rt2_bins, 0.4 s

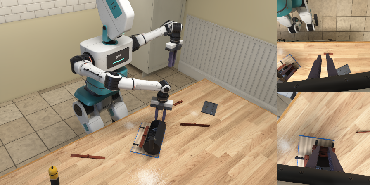R 525 -10 60, 0 -1 -100, 89 45 0, 31. L 369 288 296, 0 0 -100, 0 100 0, 18. Base. Camera 1204 -1067 1094, -53 65 -55, 75 66 6

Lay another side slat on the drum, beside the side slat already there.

0 127 128 160 128 128 128 194 128 128 128 128 128 128 220 128 128 128
